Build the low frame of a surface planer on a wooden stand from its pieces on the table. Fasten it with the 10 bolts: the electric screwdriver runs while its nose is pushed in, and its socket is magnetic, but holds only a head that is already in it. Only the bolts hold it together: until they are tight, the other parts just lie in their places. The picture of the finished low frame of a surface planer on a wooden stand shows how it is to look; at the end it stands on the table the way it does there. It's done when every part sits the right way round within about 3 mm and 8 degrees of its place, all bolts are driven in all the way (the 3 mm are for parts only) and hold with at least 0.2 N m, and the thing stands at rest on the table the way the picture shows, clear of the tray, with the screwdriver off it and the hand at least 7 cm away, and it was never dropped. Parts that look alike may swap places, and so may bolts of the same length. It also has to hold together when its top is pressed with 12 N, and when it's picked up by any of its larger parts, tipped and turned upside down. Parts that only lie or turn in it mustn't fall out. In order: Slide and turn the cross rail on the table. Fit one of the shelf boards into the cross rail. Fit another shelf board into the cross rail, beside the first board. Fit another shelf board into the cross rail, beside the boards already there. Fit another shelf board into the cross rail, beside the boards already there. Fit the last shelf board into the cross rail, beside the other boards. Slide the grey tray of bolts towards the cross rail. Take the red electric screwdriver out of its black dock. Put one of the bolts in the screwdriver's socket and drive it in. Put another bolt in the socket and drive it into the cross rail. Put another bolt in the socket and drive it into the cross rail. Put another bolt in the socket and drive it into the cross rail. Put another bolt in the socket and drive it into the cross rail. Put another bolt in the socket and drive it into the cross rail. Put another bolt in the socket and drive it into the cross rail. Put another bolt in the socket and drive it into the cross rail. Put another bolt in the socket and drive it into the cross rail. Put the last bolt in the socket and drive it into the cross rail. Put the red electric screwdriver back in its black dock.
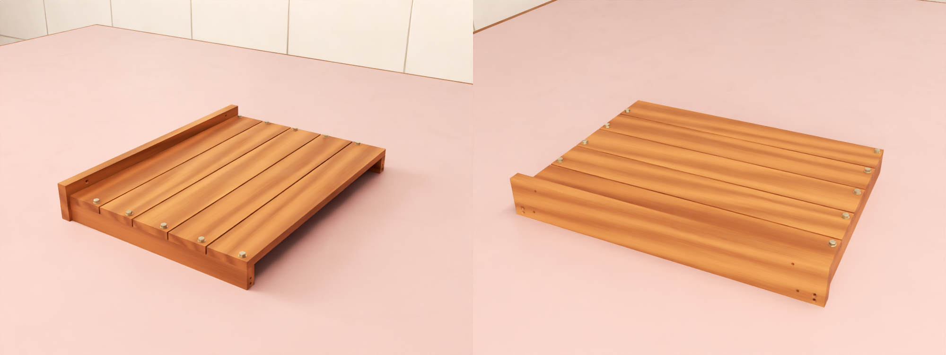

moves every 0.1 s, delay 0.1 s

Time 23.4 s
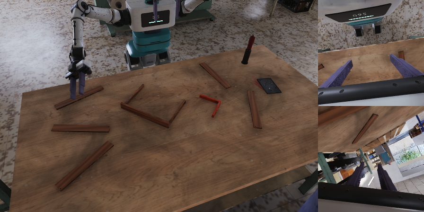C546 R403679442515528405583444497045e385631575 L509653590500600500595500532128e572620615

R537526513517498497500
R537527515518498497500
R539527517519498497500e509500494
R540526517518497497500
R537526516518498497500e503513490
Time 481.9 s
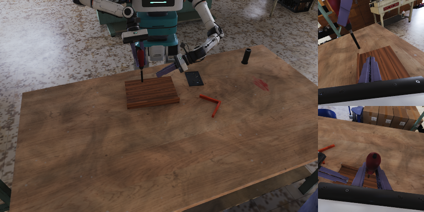C546 R475669492522573435405500467030e393610568 L492699508411543483488513598003e588676586

L475510479502492516500
L475512480502491515500
L477513483501492513500
L480511487501494511500
L483508491501496507500
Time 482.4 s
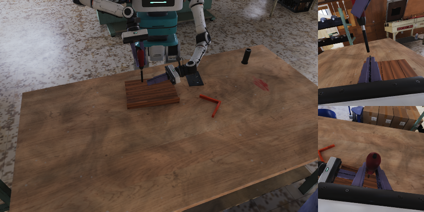C546 R475669492522573435405500467030e393610568 L479704497406517471471503596003e569685587

L488505494500498503500
L493502496500499501500
L497501498
L499500499
hold
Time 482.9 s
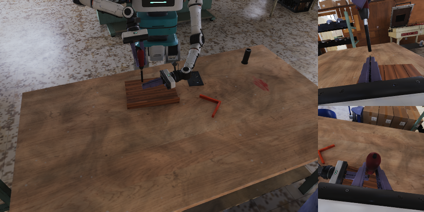C546 R475669492522573435406500467030e393610568 L473707494406510467467500594003e561686586

hold
hold
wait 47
R500501500
R500502499
R500504499
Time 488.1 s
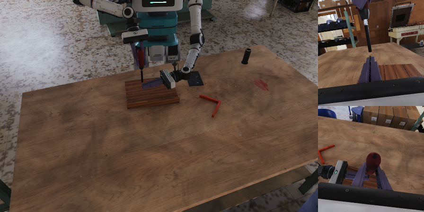C546 R475670492522573435406500467030e393610568 L473707494406510467467500594003e561686586

R500505499
R499506499
R499505500
R499503500
R499502500
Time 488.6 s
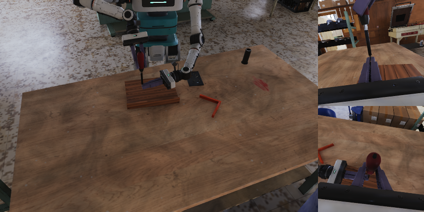C546 R475673491523573435406500467030e393612567 L473707494406510467467500594003e561686586

hold
R500501500
R500501500
R500502500
hold
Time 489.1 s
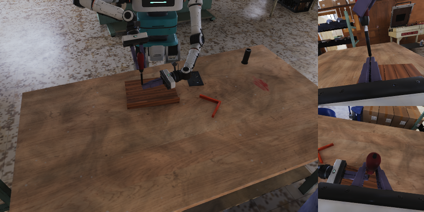C546 R475674491523573435406500467030e393612567 L473707494406511467467500594003e561686586

R499503500
R499503500
R499504500
R500504501
R500505501
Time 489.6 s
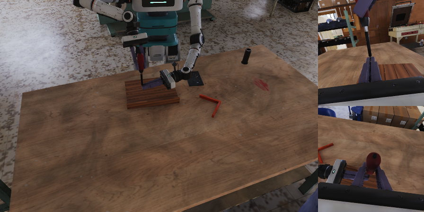C546 R474674491523573435406500467030e392613567 L473708494406511467467500594003e561686586

R500505501
R500505501500500500500
R500506501
hold
R499505500
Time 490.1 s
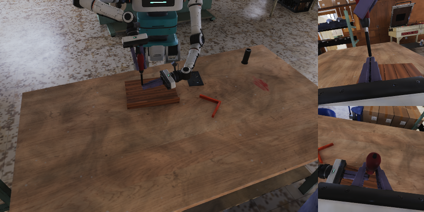C546 R475675491523572435406500467029e392613567 L473708494406511467467500594003e561686586

hold
hold
R500503501
R501501501
R501500501
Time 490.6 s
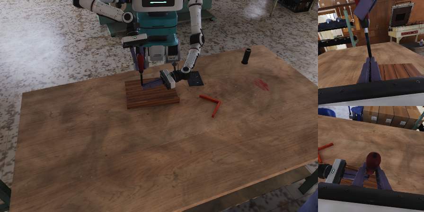C546 R474675491523572435406500467029e392614567 L473707494406511468467500595003e561686586

R501499501
R501499500
hold
hold
hold
hold
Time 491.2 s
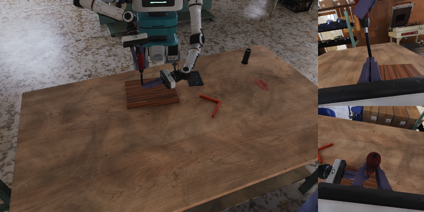C546 R475674491522573435405500467029e393613567 L473707494406511467467500594003e561686586

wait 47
L500500500500500500514
hold
hold
hold
hold
hold
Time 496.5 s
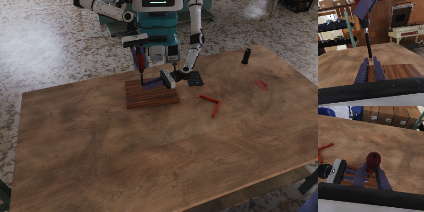C546 R475675491523573435406500467029e393613567 L473707494406510468467500594017e561686586

L501500501
L503500501
L505501502
L507502504501500499500e512503503
R498499499e500498501 L508503507501500496497
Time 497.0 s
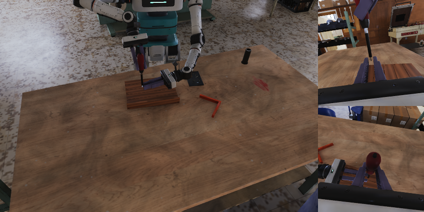C546 R475675491523573435406500467029e393613567 L475707495406511467467500594017e562686587

R492501496 L505504511502500493509
R485503492 L500505515504500490500
R474508484499500499500 L492508514505500487500
R466511478 L486510509505500485497
R465515478499500500500 L477513502505500486500
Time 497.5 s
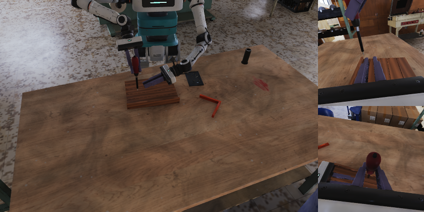C546 R466678485523572435406501467029e389615569 L474710501410530468467500594016e572685588

R469517480 L470514496505501487500
R478520486499500500500 L468517492504501489500
R486520491 L471519489503500491509
R494517497 L478519491502499493497
R499512501 L486516494501499496500
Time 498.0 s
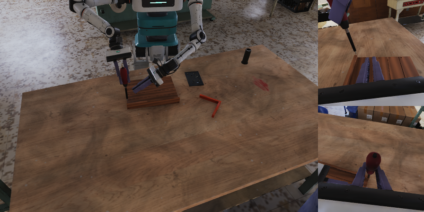C546 R453688477523571434406500467029e384621572 L458720498418550472468500595010e560677578

R502507502 L494513498
R502503501 L498510500500500499497
L500506500500500499497
L500502500
L500503500500500500497
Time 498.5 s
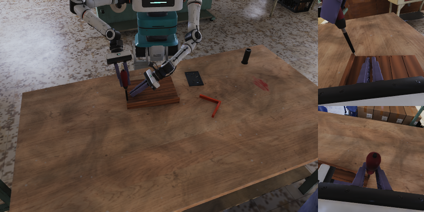C546 R453691478523571434406500467029e384623571 L456725497420553472467500594011e552676577

hold
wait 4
R500500500
hold
hold
hold
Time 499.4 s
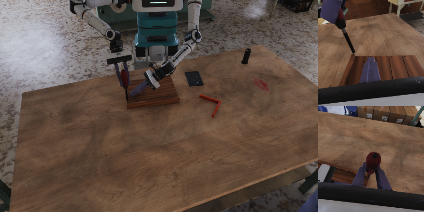C546 R453691478523571434406500467029e384623571 L455725497419552472467500595000e552676577

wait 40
R501499501e501496500
R501499502
R501498502
R500499502
R501499502
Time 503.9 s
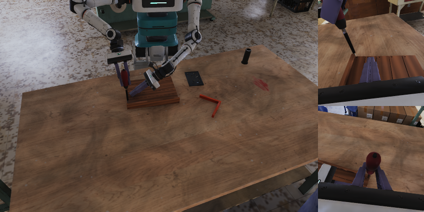C546 R454691478523571434406500467029e384622571 L455725497419552472467500595000e552676577

hold
hold
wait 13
R500500500
R499503500
R499505500
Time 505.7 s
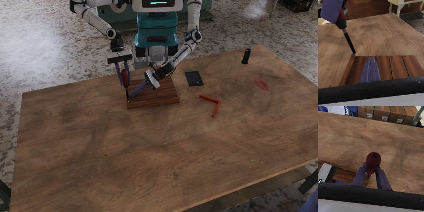C546 R454691479523571434406500467029e384622572 L455725497419552472467500595000e552676577

R499506500
R499506500
R499506500
R499506500
hold
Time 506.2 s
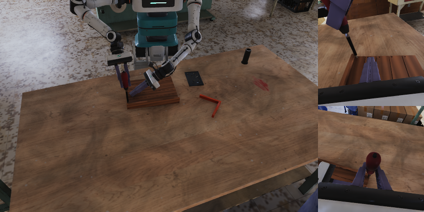C546 R453695479523571434406500467029e384624571 L455725497419552472467500595000e552676577

hold
R500499500
hold
Re497511501
Le501497499
hold
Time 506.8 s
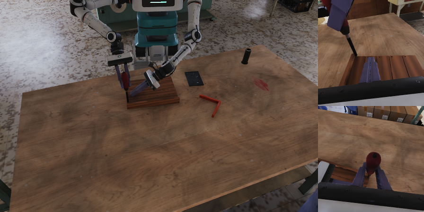C546 R454695479523571434406500467029e384626571 L456725497419552472467500595000e552675577

hold
hold
hold
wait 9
R500502500
R500505500
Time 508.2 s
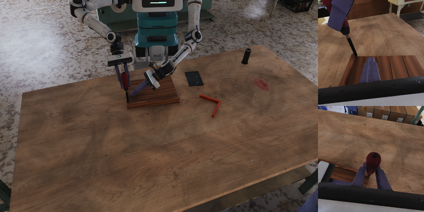C546 R453695479523571434406500467029e384628572 L455725497419552472467500594000e552675576

R500506500
R500505500
R500507500
hold
R500506500
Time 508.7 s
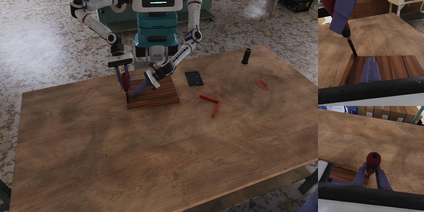C546 R454697479523571434406500467029e384629571 L455725497420552472467500594000e552675576

R500507500
hold
hold
R500507500
hold
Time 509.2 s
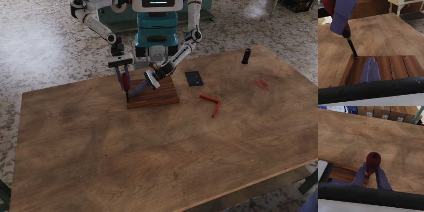C546 R454697479523571434406500467029e384629571 L455725497420552472467500594000e552675576

R500507500
hold
R500508500
hold
hold
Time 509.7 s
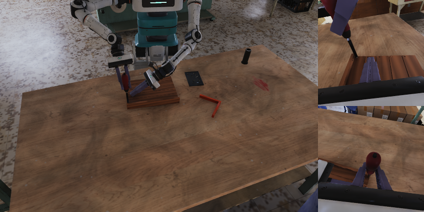C546 R454698479523571434406500467029e384629571 L455725497420552472467500594000e552675576

hold
hold
R500508499
hold
hold
